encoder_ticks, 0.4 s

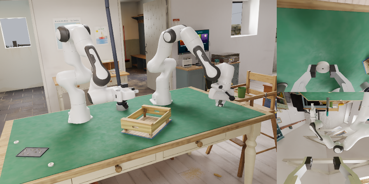R joints 0 4 14 145 101 83 30, 462 -66 278, -1 100 0, -100 -1 0, 44. L joints 5 24 -24 124 35 43 -46, 574 519 103, 0 -24 -97, 0 -97 24, 27. Camera 1746 -579 650, -89 37 -27, 40 91 -6
2044,2096,2206,3703,3197,2990,2386,44,2101,2324,1772,3464,2444,2537,1525,27

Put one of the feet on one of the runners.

2067,2100,2227,3695,3235,2962,2385,44,2096,2232,1831,3532,2539,2628,1508,0
